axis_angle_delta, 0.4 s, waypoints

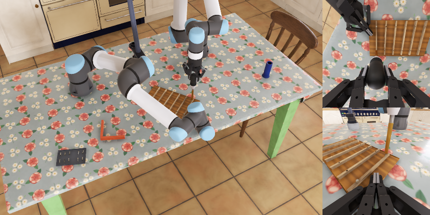R 564 92 788, -88 19 -43, 21 98 1, 0. L 475 143 969, 1 0 -100, -79 -62 -1, 36. Camera 1603 -565 2151, -62 28 -73, 42 91 -1

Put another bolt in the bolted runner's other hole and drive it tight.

right position: 0.0 0.0 -0.6; rotation: -0.32 -0.51 -0.80 0.5
left position: 0.1 0.1 -0.5; gripper: 2.6
